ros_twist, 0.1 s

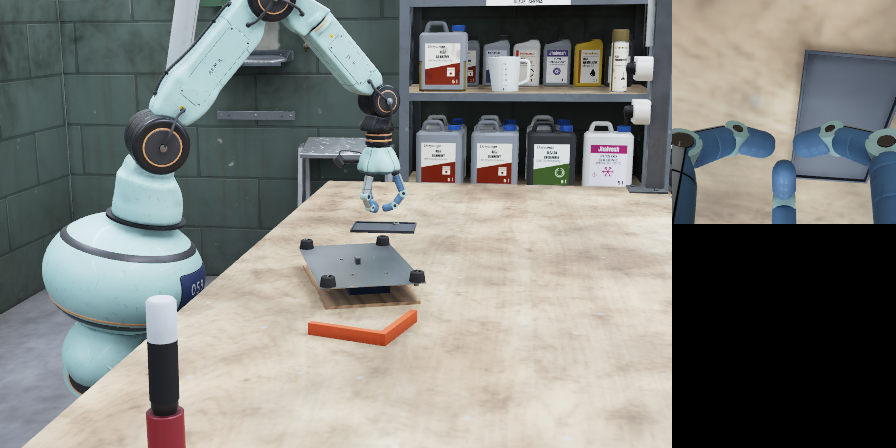R 387 255 814, 0 -1 -100, 40 92 -1, 16, tips 0 -16 133, 14 8 133, -14 8 132. Base. Camera 684 -1849 1244, -18 96 -21, 98 18 -1

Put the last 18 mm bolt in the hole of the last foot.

twist: {linear: {x: 0.064, y: 0.193, z: -0.048}, angular: {x: 0.01, y: 0.00, z: -0.28}}
gripper: {position: 0.016}
thumb: {thumb_x: 0.000, thumb_y: 0.000, thumb_z: 0.000}
index: {index_x: 0.000, index_y: 0.000, index_z: 0.000}
middle: {middle_x: 0.000, middle_y: 0.000, middle_z: 0.000}
cmd_vel: {linear: {x: 0.000, y: 0.000}, angular: {z: 0.00}}
